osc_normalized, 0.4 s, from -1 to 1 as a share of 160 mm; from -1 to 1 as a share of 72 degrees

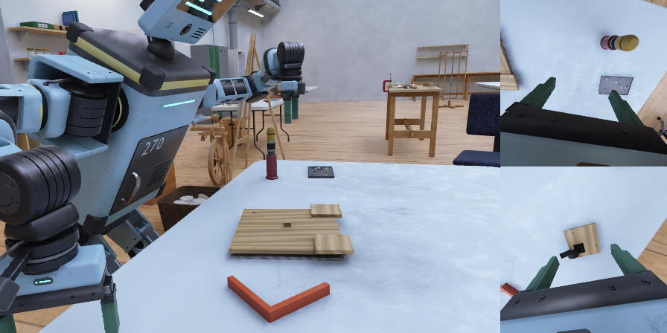R 313 -599 75, -1 0 -100, -86 -51 0, 97. L 398 347 233, 0 0 -100, 1 100 0, 100. Base. Camera 647 -889 385, -30 92 -24, 95 30 -4

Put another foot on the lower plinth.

[0.034, -0.050, -0.250, 0.000, -0.001, 0.012, -0.66, 0.000, 0.000, 0.000, 0.000, 0.000, 0.000, -0.81, 0.000, 0.000, 0.000]
